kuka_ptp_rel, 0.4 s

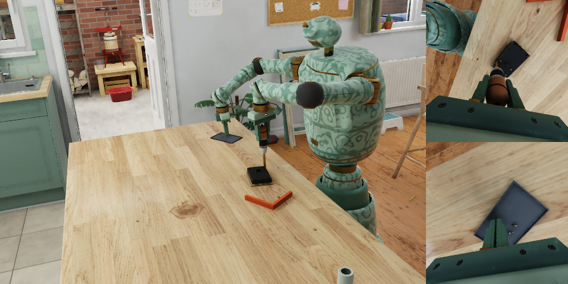R joints 89 76 -102 97 112 -86 55, 421 -460 785, -11 1 -99, 14 99 -1, 2. L joints 111 23 -99 108 129 -96 37, 433 48 936, -5 -4 -100, 97 25 -6, 35. Torso joints 255. Base. Camera 1096 1550 1566, -26 -89 -37, -95 31 -6

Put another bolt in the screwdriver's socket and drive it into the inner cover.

R: PTP_REL {A1 1.80, A2 0.05, A3 3.85, A4 5.95, A5 4.27, A6 -1.56, A7 -4.87}
R: GRIP(0.1)
L: PTP_REL {A1 -2.12, A2 -0.34, A3 1.10, A4 -9.93, A5 8.99, A6 -3.54, A7 -8.32}
L: GRIP(0.3)
